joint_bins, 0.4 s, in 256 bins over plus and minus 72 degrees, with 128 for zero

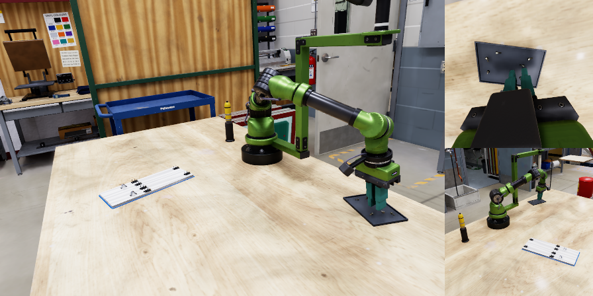R joints -60 63 56 73 -67 79 -89, -24 530 35, -14 0 -99, -1 100 0, 13. Camera 621 1013 473, -38 -86 -33, -90 43 -8

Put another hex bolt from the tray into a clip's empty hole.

129 130 131 128 124 129 129 36
